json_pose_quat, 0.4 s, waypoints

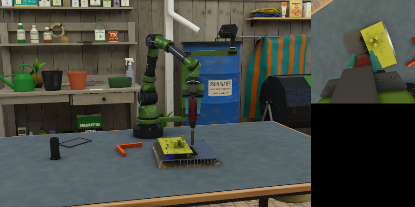R 408 133 205, 37 -12 -92, -30 -95 0, 40. Camera 1863 -316 510, -97 19 -17, 19 98 -1
{"arm": {"position": [0.408, 0.133, 0.205], "rotation": [0.033, 0.968, -0.150, 0.198], "gripper": 0.040}}

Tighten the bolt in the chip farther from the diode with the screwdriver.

{"arm": {"position": [0.406, 0.132, 0.199], "rotation": [0.032, 0.968, -0.148, 0.198], "gripper": 0.000}}
